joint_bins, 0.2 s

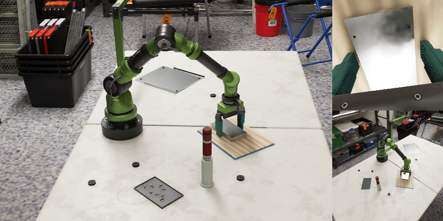R joints 26 41 32 100 -44 55 -122, 439 -13 23, 0 0 -100, -80 -60 0, 94. Camera 422 -1718 1019, -12 87 -47, 99 11 -4

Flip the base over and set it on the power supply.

129 124 130 127 129 133 125 254
